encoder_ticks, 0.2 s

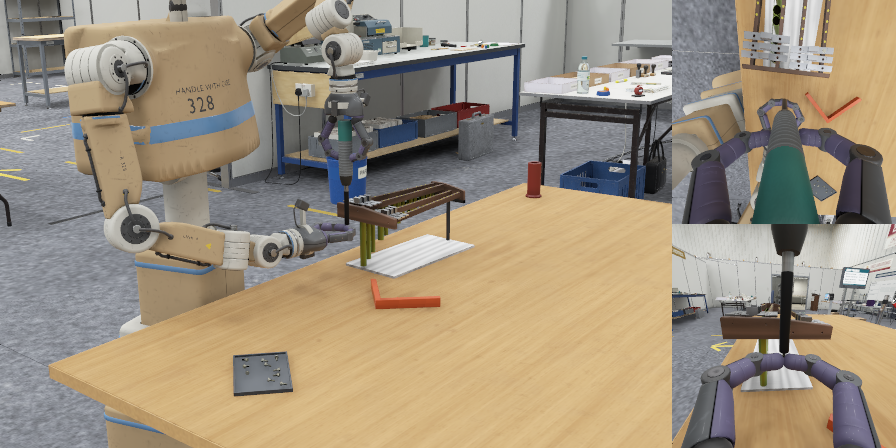R joints 9 9 -50 79 -16 15 98, 350 104 121, 42 91 0, 91 -42 0, 0, tips 0 -8 129, 0 7 130. L joints 127 5 -119 107 -56 28 -1, 347 101 269, 0 0 -100, 98 -19 0, 24, tips 0 21 130, 0 -19 130. Torso joints 538. Base. Camera 1088 -1554 640, -40 87 -27, 91 41 -3
2154,2148,1480,2948,1867,2219,3166,0,0,-8,129,0,7,130,3492,2107,699,3260,1407,2367,2042,24,0,21,130,0,-19,130,538,0,0,2048

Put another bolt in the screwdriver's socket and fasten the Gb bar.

2154,2147,1480,2948,1867,2220,3166,8,0,-12,129,0,13,130,3493,2107,699,3260,1406,2368,2042,9,0,8,122,0,2,118,538,0,0,2048
